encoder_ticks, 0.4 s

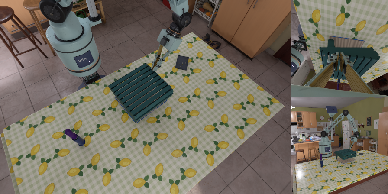R joints -48 47 112 -30 48 160, 522 356 198, 3 -52 -86, 100 6 0, 6. Torso joints 232. Base. Camera 1074 -115 1050, -40 29 -87, 58 82 0
1504,2581,3325,1704,2590,3871,6,232,0,0,2048

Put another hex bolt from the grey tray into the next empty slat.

1504,2584,3325,1704,2588,3872,20,232,0,0,2048
